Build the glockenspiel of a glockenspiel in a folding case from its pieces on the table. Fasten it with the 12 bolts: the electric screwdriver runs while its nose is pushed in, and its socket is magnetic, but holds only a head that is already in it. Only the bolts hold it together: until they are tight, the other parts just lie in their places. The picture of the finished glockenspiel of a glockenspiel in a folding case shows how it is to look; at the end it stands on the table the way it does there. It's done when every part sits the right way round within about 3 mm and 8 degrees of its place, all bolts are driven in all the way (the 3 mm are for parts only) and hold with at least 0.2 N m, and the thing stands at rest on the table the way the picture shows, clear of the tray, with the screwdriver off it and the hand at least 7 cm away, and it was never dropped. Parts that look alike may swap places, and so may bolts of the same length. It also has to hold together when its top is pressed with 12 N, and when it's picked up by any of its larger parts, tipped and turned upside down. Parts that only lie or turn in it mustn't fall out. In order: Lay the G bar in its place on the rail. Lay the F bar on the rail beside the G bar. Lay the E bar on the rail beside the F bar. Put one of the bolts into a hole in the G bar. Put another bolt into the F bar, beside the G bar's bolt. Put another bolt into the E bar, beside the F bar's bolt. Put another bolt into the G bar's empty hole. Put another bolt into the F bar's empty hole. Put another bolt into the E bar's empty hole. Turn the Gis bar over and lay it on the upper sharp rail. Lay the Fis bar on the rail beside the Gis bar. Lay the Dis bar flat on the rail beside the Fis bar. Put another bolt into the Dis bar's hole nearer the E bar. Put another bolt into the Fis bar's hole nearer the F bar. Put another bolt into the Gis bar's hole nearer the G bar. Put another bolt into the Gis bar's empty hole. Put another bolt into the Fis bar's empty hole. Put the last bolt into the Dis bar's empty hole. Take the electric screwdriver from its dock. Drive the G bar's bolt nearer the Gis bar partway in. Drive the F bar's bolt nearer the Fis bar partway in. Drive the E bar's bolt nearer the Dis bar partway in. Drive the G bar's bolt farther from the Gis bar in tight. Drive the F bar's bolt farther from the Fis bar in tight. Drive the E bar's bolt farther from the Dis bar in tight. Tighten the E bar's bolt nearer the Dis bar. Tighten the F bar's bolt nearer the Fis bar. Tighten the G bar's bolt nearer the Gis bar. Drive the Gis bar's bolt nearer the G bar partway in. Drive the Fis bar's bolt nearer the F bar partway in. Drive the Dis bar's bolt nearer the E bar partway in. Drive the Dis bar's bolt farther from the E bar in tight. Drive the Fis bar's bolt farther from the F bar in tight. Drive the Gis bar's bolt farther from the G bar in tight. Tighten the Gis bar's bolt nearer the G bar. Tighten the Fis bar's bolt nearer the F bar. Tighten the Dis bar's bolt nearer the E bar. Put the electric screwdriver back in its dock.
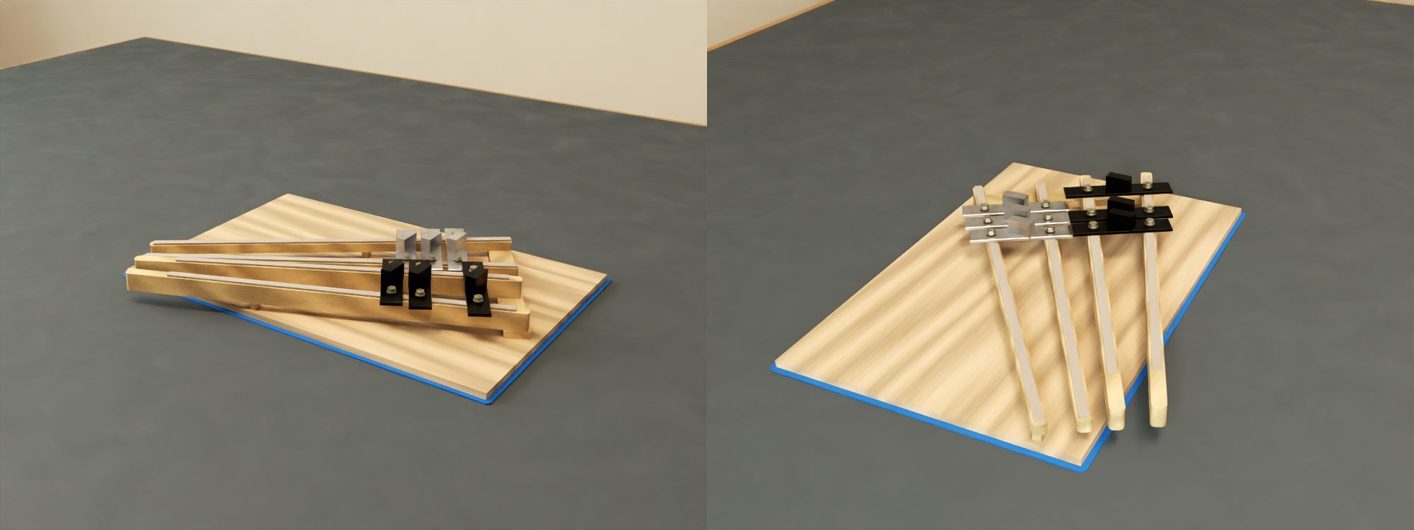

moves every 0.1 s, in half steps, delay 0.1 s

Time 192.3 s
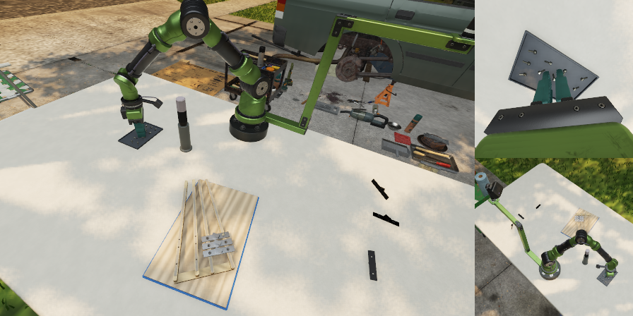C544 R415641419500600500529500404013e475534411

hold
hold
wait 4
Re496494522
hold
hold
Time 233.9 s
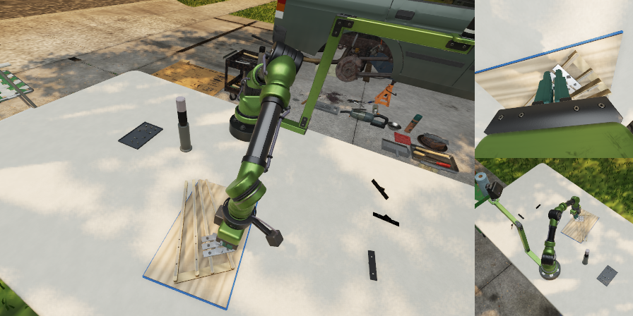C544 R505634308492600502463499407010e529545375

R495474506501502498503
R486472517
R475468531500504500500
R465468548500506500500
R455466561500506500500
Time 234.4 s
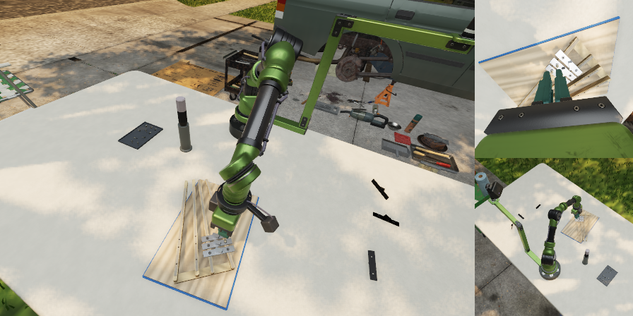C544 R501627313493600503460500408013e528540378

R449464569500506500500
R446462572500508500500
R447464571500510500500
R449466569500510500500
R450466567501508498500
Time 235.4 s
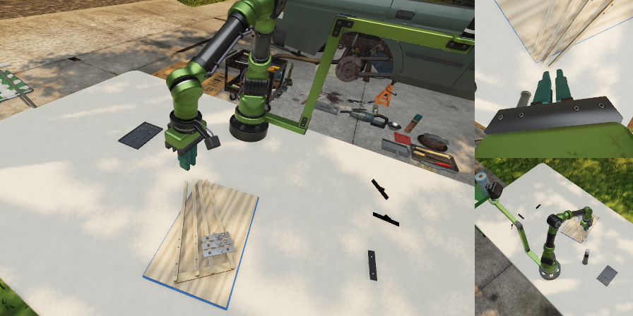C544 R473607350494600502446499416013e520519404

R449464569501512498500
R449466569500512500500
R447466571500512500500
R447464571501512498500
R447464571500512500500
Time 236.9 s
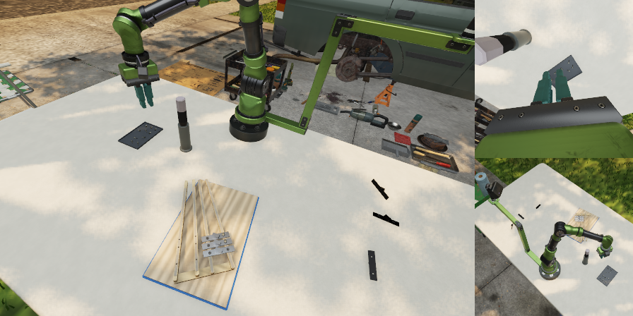C544 R432599405499600501421499439013e506515418

R461576553500508500500
R464576553500508500500
R462574552500508500500
R462572549500508500500
R465568544500508500500
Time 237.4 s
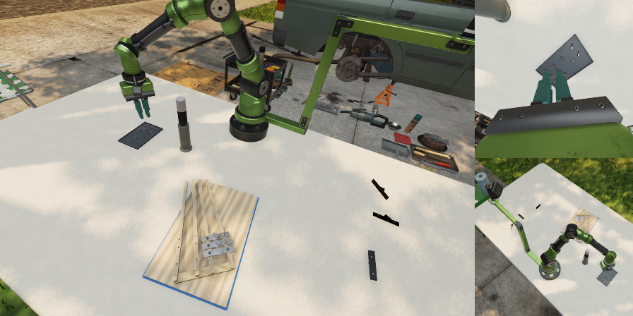C544 R422620420500600501417501445013e490523412

R472560536499506502500
R480548525499504502500
R488534516
R493520505
R497508500
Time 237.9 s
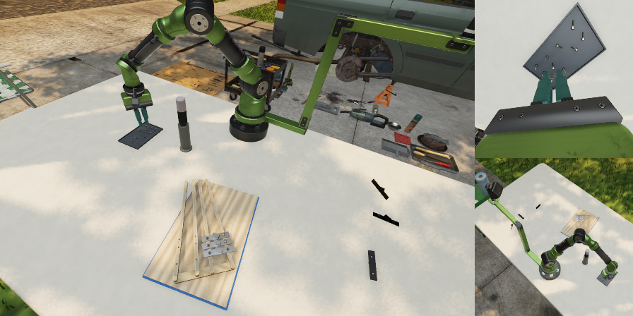C544 R416634427500600500414500448013e478532411

R500502500
hold
hold
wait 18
R501504498
R502508497
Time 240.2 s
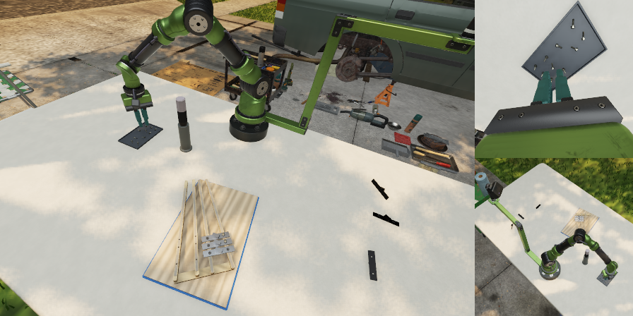C544 R416634427500600500414500448013e477532411

R502512497
R502516497
R501520498
R501520498
R501518498
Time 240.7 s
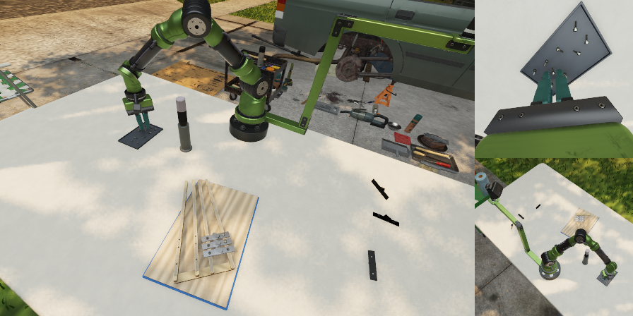C544 R416639426500600500414500448013e476534411

R500514500
R500510500
hold
R500500500500500500487
hold
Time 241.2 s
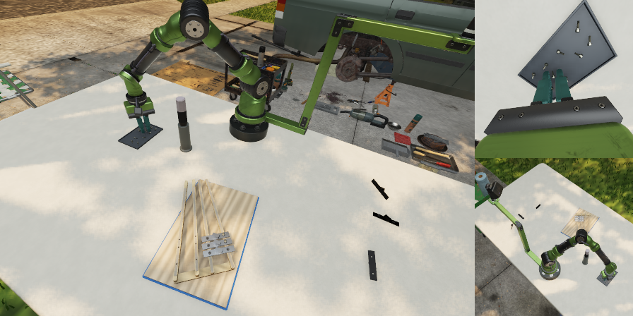C544 R417641426500600500414500448013e475535410

R498500499
hold
hold
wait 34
R500498500
R502494501
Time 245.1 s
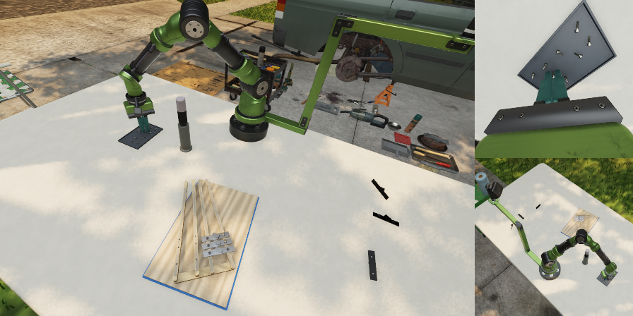C544 R416641426500600500414500448006e475535410

R500488500
R500484500
R501478498
R504472495
R508460483500498500500
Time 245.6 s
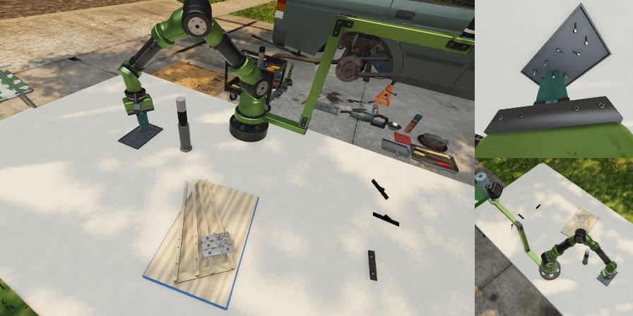C544 R417637426500600500414500448006e476533410

R513452470500496500500
R519442459500494500500
R523434452501492498500
R525430446501492498500
R525430446500492500500
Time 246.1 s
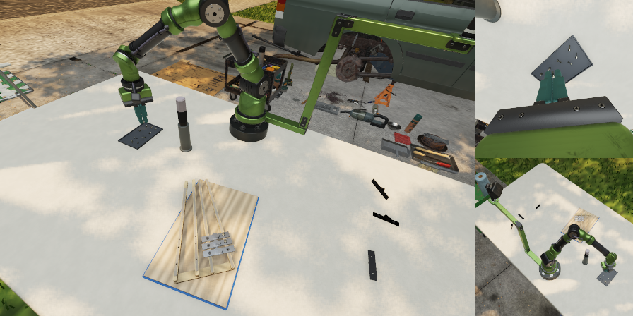C544 R421621416500600501417500444006e487526410

R526434444500492500500
R526440444500492500500
R528450438500492500500
R530464432500490497500
R532480426500488497500
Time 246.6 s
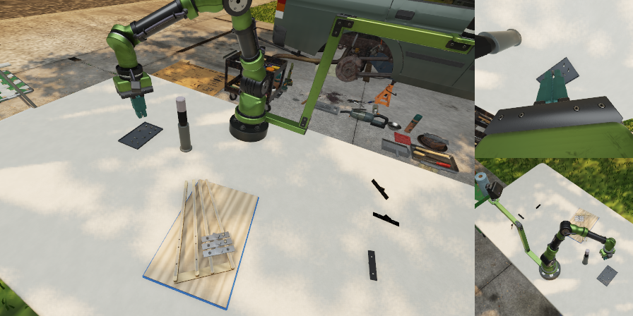C544 R429605400499600501422500438006e500519411

R536494422500488500500
R537510420500488500500
R538522423500488500500
R536532424500488500500
R536540424498488499500
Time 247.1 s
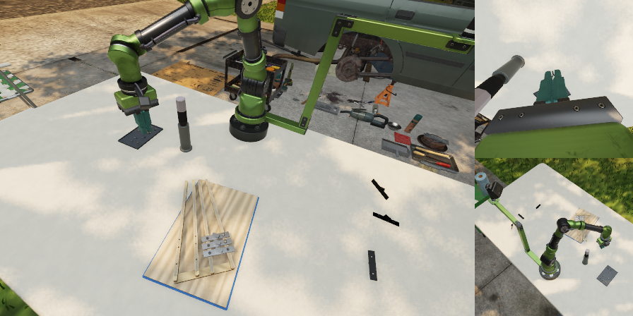C544 R439607379500600501429501429006e505520407

R536546429497490500500
R536548429499490502500
R534546430500490500500
R533544432500490500500
R533546432500492500500
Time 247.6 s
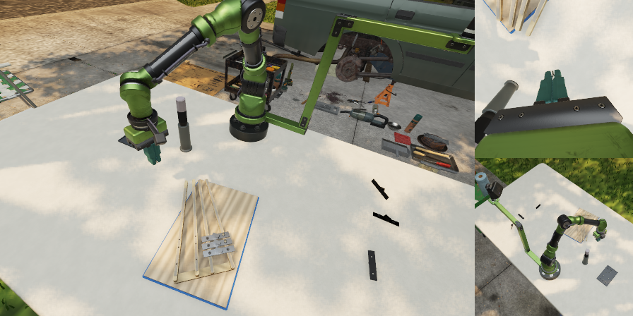C544 R448619359500600501437501422006e506525397

R533546432500492500500
R533546432497492500500
R532544433497492500500
R528542438500492500500
R524540447500494500500
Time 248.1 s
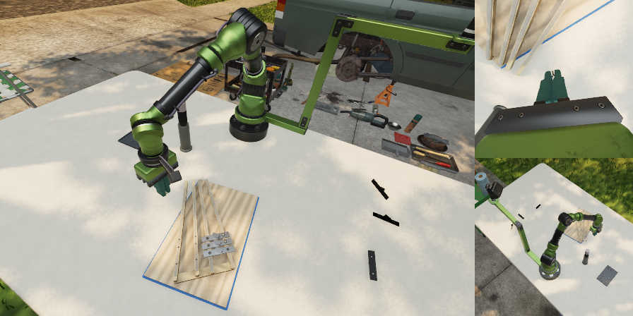C544 R457632340500600501443500418006e507534386

R517536462
R511532476499498502500
R504526488
R501520496500498500500
R500512500
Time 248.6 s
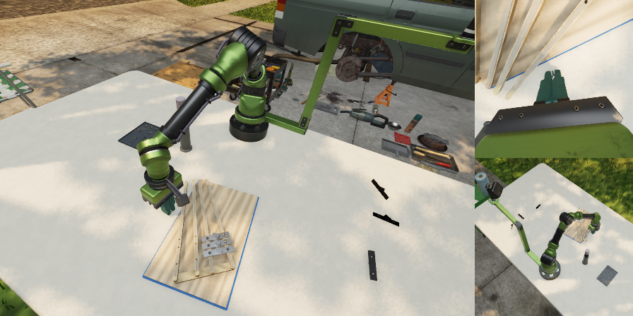C544 R460640333499600501445500416006e508541379

R500508500
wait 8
R500500500500500500515
R500500500500500500509
hold
hold
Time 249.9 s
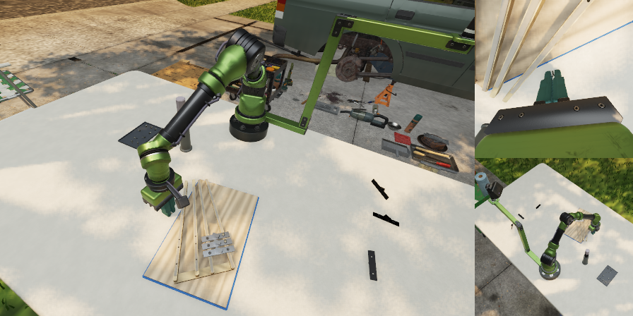C544 R460642333499600501446500416006e507542379

hold
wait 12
R500498500
R500494500498500496500
R500490500495500493506
R500490500491500485500
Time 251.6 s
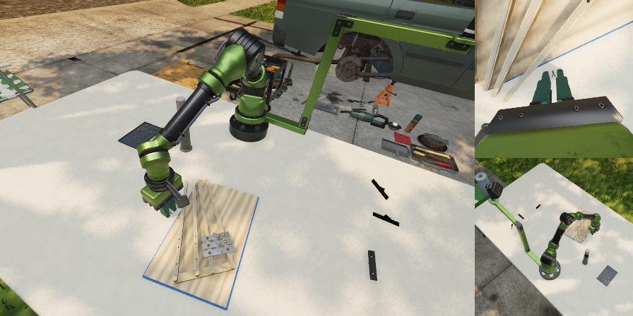C544 R461641333501600500446500416015e507542379

R501492498486500476500
R502492497479500468500
R504494495474500459500
R502494497472500455500
R502494497470500454500
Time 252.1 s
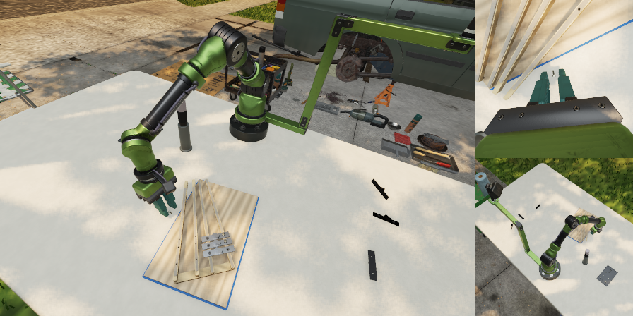C544 R461639332525596485446501416021e494541385

R502494497470500454500
R501496498470500454500
R501496498470500454500
R501496498469500455500
R501496498474500459500
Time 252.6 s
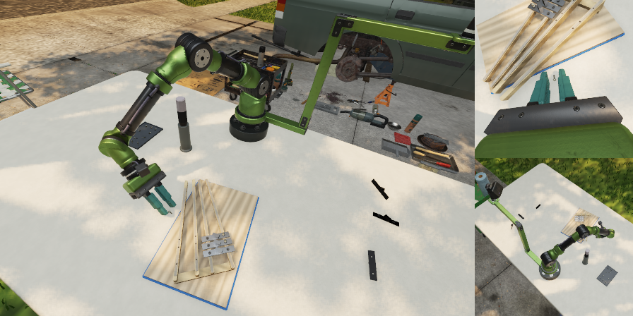C544 R462638332562569461446501416021e474551392

R498498499479500466500
R498498499484500475500
R499500502490502484500
R499500502493502492500
R500500500
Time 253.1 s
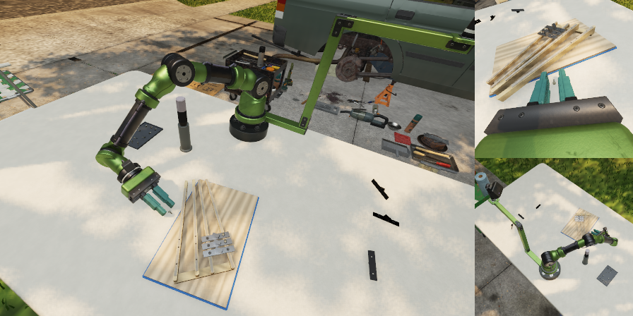C544 R461637331577541451446500416021e463563397

hold
hold
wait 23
R502502501
R504506501
R504506501
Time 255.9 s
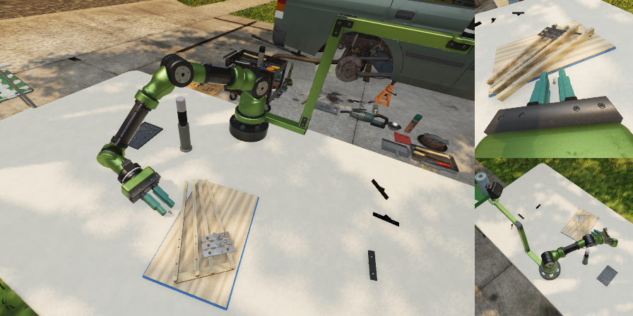C544 R462637332577539450446500416021e463564397

R503506500
R500506500
R500506500
hold
hold
